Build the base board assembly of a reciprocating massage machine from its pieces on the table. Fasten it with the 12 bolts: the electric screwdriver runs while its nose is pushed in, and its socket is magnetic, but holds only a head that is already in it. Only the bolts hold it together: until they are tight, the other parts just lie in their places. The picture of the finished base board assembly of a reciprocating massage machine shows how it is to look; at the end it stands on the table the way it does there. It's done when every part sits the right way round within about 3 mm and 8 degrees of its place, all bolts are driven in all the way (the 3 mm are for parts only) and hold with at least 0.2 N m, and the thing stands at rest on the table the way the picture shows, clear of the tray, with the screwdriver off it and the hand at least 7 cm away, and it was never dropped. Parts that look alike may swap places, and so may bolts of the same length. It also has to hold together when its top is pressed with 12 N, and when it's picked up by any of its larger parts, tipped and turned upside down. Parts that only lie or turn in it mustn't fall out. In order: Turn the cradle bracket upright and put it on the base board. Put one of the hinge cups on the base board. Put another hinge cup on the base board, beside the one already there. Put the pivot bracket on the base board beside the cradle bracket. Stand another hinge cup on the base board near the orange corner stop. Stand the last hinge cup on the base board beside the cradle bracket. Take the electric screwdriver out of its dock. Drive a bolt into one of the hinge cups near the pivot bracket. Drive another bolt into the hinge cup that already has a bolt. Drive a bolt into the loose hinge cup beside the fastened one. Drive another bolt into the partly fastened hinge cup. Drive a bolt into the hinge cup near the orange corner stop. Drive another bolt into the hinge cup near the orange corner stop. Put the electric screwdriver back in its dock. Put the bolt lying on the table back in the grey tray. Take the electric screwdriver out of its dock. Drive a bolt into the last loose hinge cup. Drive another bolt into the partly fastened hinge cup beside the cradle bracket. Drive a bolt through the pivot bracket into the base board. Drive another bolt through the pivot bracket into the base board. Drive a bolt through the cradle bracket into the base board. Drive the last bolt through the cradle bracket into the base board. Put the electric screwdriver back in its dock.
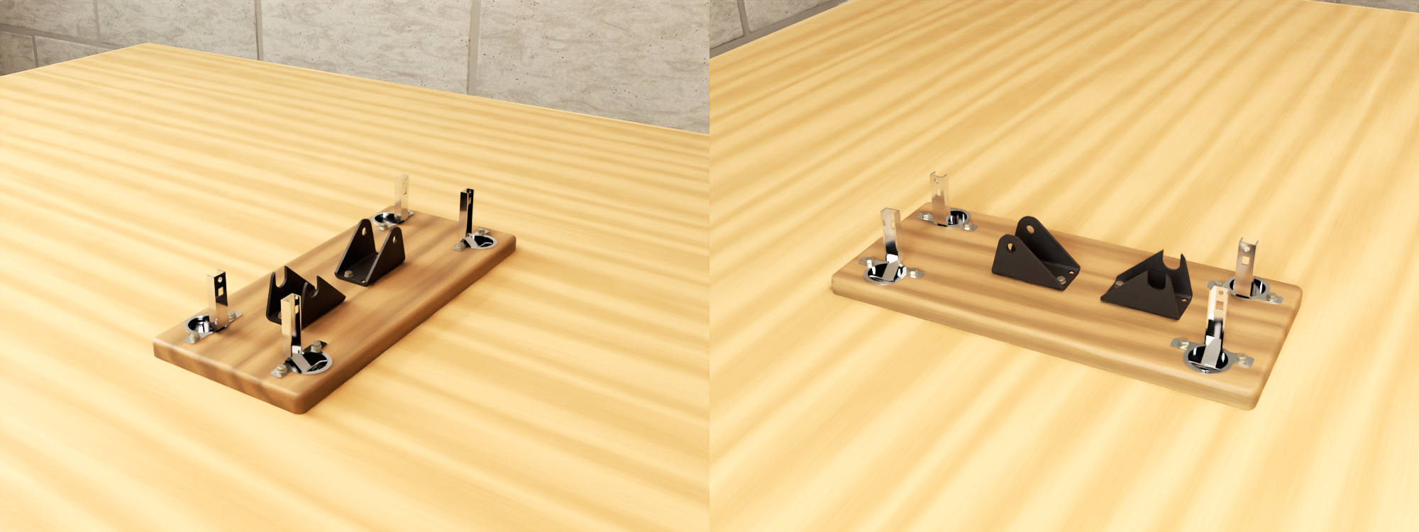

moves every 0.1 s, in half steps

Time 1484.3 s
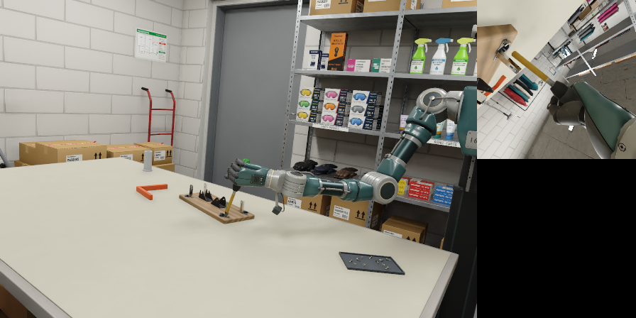C511 R498566548434482573426503433000t535564603i520538568m506537568r490533563l478532560e628572553

Rl500508488
hold
hold
Rm501507492
hold
Ri502509489r499510490
hold
hold
Rm500507492
hold
Ri501509490m499508492
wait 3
Rr499511491
Ri500509490
hold
hold
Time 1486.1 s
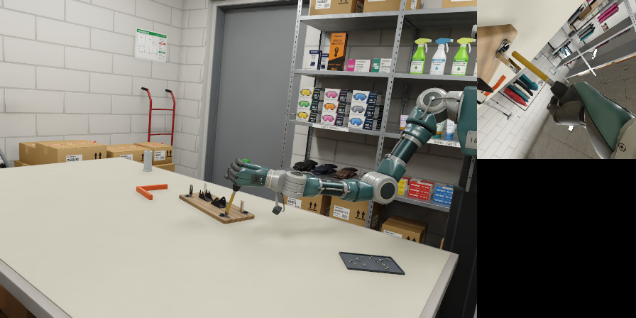C511 R498566548434482573426503433000t535564603i520538568m505537568r491533563l478532560e628572553

hold
hold
hold
hold
hold
hold
Rr499510490
Ri501509489
hold
hold
hold
hold
hold
hold
hold
hold
hold
hold
Rl501509488
Ri502509490
Rm500507492
hold
hold
hold
hold
Ri501509489
hold
Rl500508489
Ri500509490
hold
hold
hold
hold
hold
hold
Rl500508489
hold
hold
hold
hold
hold
Ri501509489
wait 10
Rr498510491
hold
Ri502509490
Rl500508488
hold
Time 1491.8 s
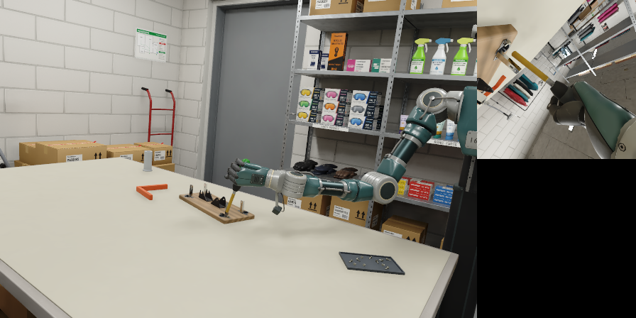C511 R498566548434482573426503433000t535564603i520538568m505537568r491533563l478532560e628572553

hold
Rr499511491
Ri501509490
hold
hold
hold
hold
Ri500509490
Rr499510490
hold
hold
hold
hold
hold
hold
Ri501509489
hold
hold
hold
hold
hold
hold
hold
hold
hold
hold
hold
hold
hold
Ri502509489
hold
hold
hold
hold
Ri501509490
Rl501508488
hold
hold
hold
Ri500509490
hold
hold
hold
hold
hold
hold
hold
hold
hold
hold
Ri501509490
Rl500508489
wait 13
Ri502509489
Rr499511491
hold
hold
hold
Ri501509490
hold
hold
hold
Ri500509490
hold
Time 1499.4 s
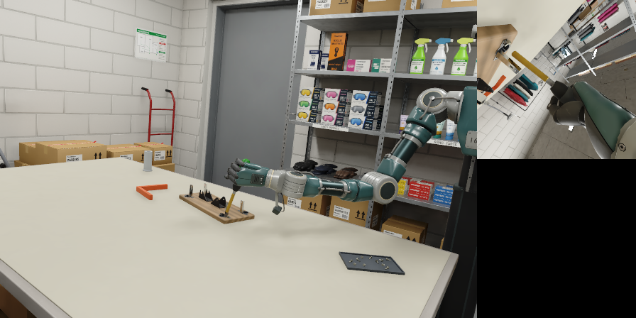C511 R498566548434482573426503433000t535564603i520538568m505537568r491533563l478532560e628572553

hold
hold
Rr499510490
hold
hold
hold
hold
hold
Ri501509489
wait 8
Rm500508493
hold
hold
hold
hold
Rm500507492
hold
Rm500507491
Rl500508488
Rr498510490
Ri502509490
hold
hold
Rm499507492
hold
hold
Ri501509490
hold
hold
Rm500507492r499511491
Ri500509489
hold
hold
hold
hold
hold
Rr499510490
hold
hold
hold
Ri501509490
hold
Rm501507492
hold
hold
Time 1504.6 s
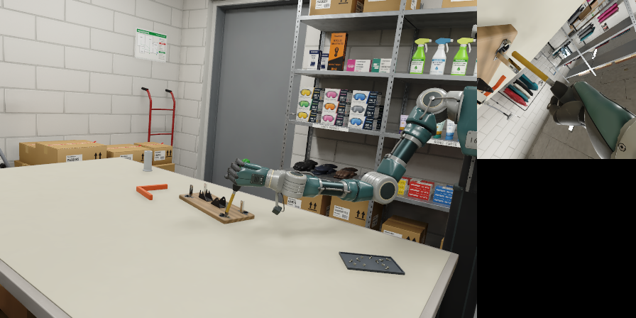C511 R498566548434482573426503433000t535564603i520538568m506536568r491533563l478532560e628572553

hold
Rm500507492
hold
hold
hold
Rm499507492
hold
hold
Ri502509489
hold
hold
Rl501509488
hold
Ri501509490
hold
hold
hold
hold
Ri500509490
Rm500507492
Rl500508489
hold
hold
hold
hold
Rr499511491
hold
hold
hold
Rl500508488
Ri501509489
hold
hold
hold
hold
Rr499510490
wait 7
Ri502509490m501508492
hold
hold
hold
hold
Ri501509490m499507492
hold
hold
Ri500509490
hold
hold
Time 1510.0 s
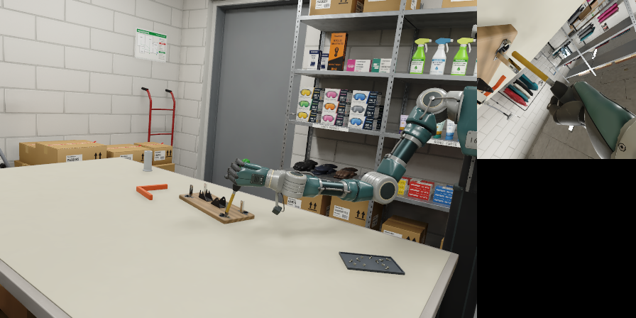C511 R498566548434482573426503433000t535564603i520538567m505536568r490533563l478532560e628572553

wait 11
Ri501509489
hold
hold
Rr498510491
hold
hold
hold
hold
hold
hold
hold
Rr499510491
hold
hold
hold
hold
hold
hold
Ri502509490r499510490
hold
hold
hold
Ri501509490m500508493
hold
hold
hold
Rm500507492
Ri500509490
hold
hold
hold
Rm500507491
hold
hold
hold
Rr500511491
hold
hold
hold
Ri501509490r499510491
hold
hold
Rr498510491
hold
hold
hold
Rm500507492r499510490
hold
hold
hold
hold
hold
hold
hold
hold
Rm499508492
hold
hold
Ri502509489
hold
hold
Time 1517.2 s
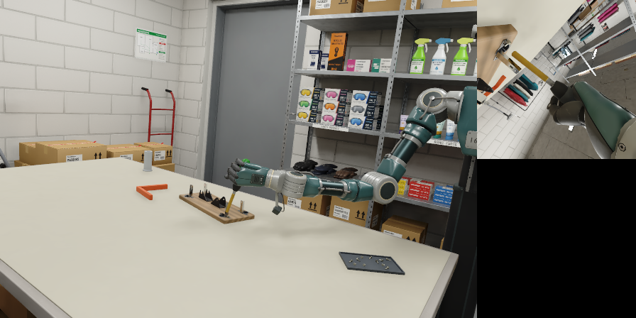C511 R498566548434482573426503433000t535564603i521538567m505537568r491533563l478532560e628572553

hold
hold
Rm500508492
Ri501509489
hold
hold
Ri500509490
hold
hold
hold
hold
Rr499511491
hold
hold
Rm500507492
hold
Ri501509489
hold
hold
hold
hold
Rr499510490
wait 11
Rl501509489
hold
Ri502509490
hold
hold
hold
hold
Ri501509490l500508488
hold
hold
Ri500509490
Rr498510491
hold
Rl500508489
hold
hold
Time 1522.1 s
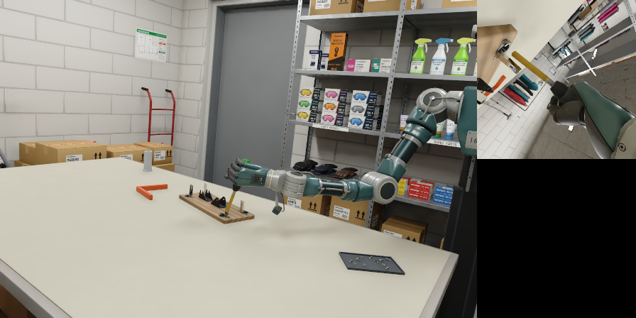C511 R498566548434482573426503433000t535564603i520538568m505537568r490533563l478532560e628572553

hold
Ri501509489
Rr499510490
hold
hold
hold
Rl500508488
hold
hold
hold
hold
hold
Rr499510490
hold
hold
hold
hold
hold
hold
Rr500511491
hold
hold
hold
hold
Rr499510490
hold
Rr498510490
Ri502509489
hold
hold
hold
hold
Ri501509490
hold
hold
hold
Ri500509490
hold
hold
hold
hold
hold
hold
hold
hold
hold
hold
hold
Ri501509489l501508488
hold
Rr499511491
hold
hold
hold
hold
Rl500508488
hold
hold
hold
hold
Rr499510490
hold
hold
Ri502509490
hold
hold
hold
Ri501509490
hold
hold
hold
hold
Ri500509490
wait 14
Ri501509490
hold
hold
hold
Rr499511491
hold
hold
hold
hold
hold
hold
hold
hold
hold
hold
hold
Rr498510490
hold
hold
Ri502509489
hold
hold
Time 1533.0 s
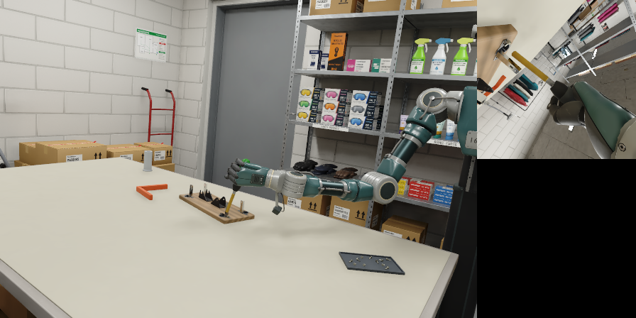C511 R498566548434482573426503433000t535564603i520538567m505536568r491533563l478532560e628572553

hold
hold
Ri501509490
Rr499510491
hold
hold
hold
Ri500509489
hold
hold
hold
hold
hold
hold
Rr499510491
hold
Ri501509490
hold
hold
hold
hold
hold
hold
Rr500510490
hold
hold
hold
hold
Rr499510491
hold
hold
hold
Rr498510491
Rl500509489
hold
hold
hold
hold
Rr499510490
hold
Rl500508488
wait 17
Ri502509489
hold
hold
hold
hold
Ri501509489l501508488
hold
hold
hold
Ri500509490r499511491
hold
hold
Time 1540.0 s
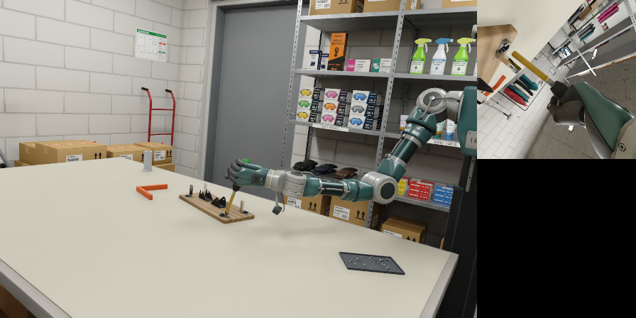C511 R498566548434482573426503433000t535564603i520538567m505536568r491533563l478532560e628572553

Rl500508488
hold
hold
hold
hold
hold
hold
hold
hold
hold
hold
Rr499510490
hold
hold
Ri501509490
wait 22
Ri502509489
hold
Rr499511491
hold
Ri501509490
hold
hold
hold
hold
Ri500509490
Rl500508489
hold
hold
hold
hold
Rr498510490
hold
hold
hold
hold
Rm500508493
hold
hold
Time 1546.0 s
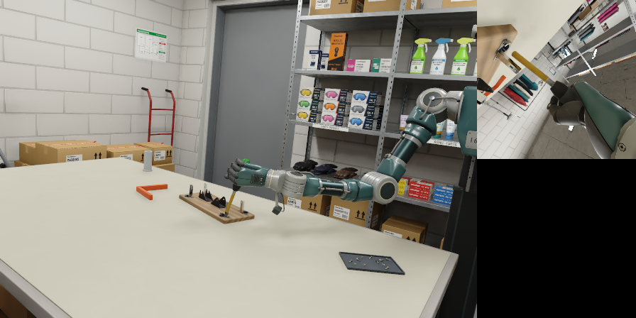C511 R498566548434482573426503433000t535564603i520538568m506537568r490533563l478532560e628572553

Ri501509489
hold
Rm500507492r499510490
hold
hold
hold
hold
hold
hold
Rl501508488
Rm500507492
Rr500511491
hold
hold
hold
hold
hold
Rr498510490
hold
Rl500508488
hold
hold
Ri502509490
hold
hold
hold
hold
Ri501509490
hold
hold
Ri500509489
hold
hold
hold
hold
hold
Rm499507492
hold
hold
hold
hold
hold
Ri501509490r499511491
Rm500507492
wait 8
Rm500507492
hold
Rr499510490
hold
hold
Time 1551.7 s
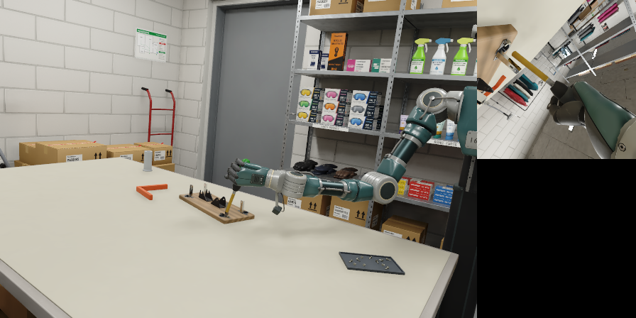C511 R498566548434482573426503433000t535564603i520538568m506537568r491533563l478532560e628572553

hold
hold
hold
hold
hold
hold
hold
hold
Rm501507492
hold
hold
hold
Rm500507492
hold
Rm499507492
hold
Ri502509489
hold
hold
hold
hold
Ri501509490
hold
hold
Ri500509490
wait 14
Rr499511491
hold
hold
Ri501509489
hold
hold
hold
hold
hold
Rm500507492
hold
hold
hold
hold
hold
hold
hold
Rr498510490
hold
hold
Rl500508489
hold
Rm500508492
Rr499510490
hold
hold
hold
hold
hold
Ri502509490
hold
hold
Ri501509490r499511491
hold
hold
hold
hold
hold
hold
Ri500509490
hold
Rl501508488
hold
Rr499510490
hold
Rl500508488
hold
hold
hold
hold
hold
hold
hold
hold
Ri501509489
hold
hold
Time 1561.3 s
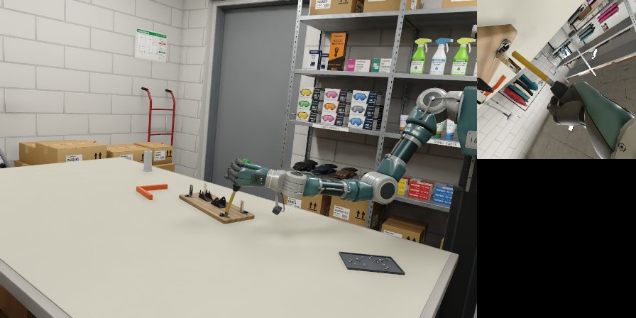C511 R498566548434482573426503433000t535564603i521538567m505536568r491533563l478532560e628572553

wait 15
Ri502509490m499507492
hold
hold
hold
Ri501509490
hold
hold
hold
hold
Ri500509490m500507492
hold
hold
hold
hold
hold
hold
hold
hold
hold
Rm500507492
hold
hold
hold
Ri501509489
hold
hold
hold
hold
hold
hold
hold
Rr499511491
hold
hold
Rm501508492
hold
hold
hold
hold
Rm499507492
hold
hold
hold
Rr498510490
hold
hold
hold
Ri502509490
hold
hold
Ri501509490r499510491
hold
hold
hold
hold
hold
hold
hold
Ri500509490
hold
hold
Rr500510490
hold
hold
hold
hold
hold
Rr499510491
hold
Ri501509490
hold
Rr498510491
hold
hold
hold
hold
hold
Rm500508493
hold
hold
Rr499510490
hold
Rm500507492
hold
hold
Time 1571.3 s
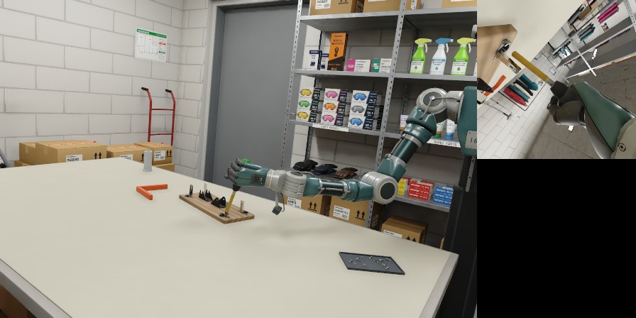C511 R498566548434482573426503433000t535564603i520538568m506537568r491533563l478532560e628572553

hold
hold
hold
hold
hold
hold
hold
Ri502509489
Rr500510491
Rm500507492
hold
hold
Ri501509489
Rr499510491
hold
Ri500509490
Rr498510491
hold
hold
hold
hold
hold
hold
hold
hold
hold
hold
hold
hold
hold
hold
hold
Rr499510490
hold
hold
hold
hold
hold
hold
Ri501509490
Rm499507492
hold
hold
hold
hold
hold
hold
hold
Rm500507492r500511491
hold
hold
hold
hold
Rr499510491
hold
Rr498510491
hold
hold
hold
hold
hold
Rm500508492
hold
Ri501509489
Rr499510490
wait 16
Rr499511491
hold
hold
hold
hold
hold
hold
hold
hold
hold
hold
Ri501509490
hold
hold
hold
Rr499510490
Rm501507492
hold
hold
hold
Rm500507492
hold
hold
Rm499508492
hold
hold
hold
hold
hold
hold
hold
hold
hold
hold
hold
Rr498511491
hold
hold
